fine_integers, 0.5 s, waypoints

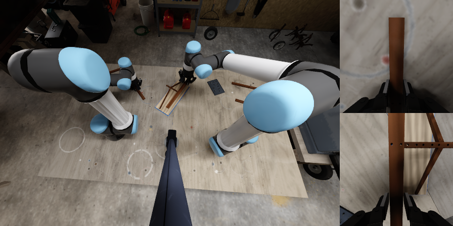R 439 -80 142, 0 0 -100, 50 87 0, 30. L 430 323 25, 1 0 -100, -64 77 0, 23. Camera -103 4 839, 37 3 -93, 7 -100 0
43934,-7981,14195,8140,30302,24,3035,42970,32321,2502,-10653,29487,36,2315

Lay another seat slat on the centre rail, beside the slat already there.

43927,-7988,15394,8146,30289,13,3027,42961,32321,3644,-10659,29477,54,1435
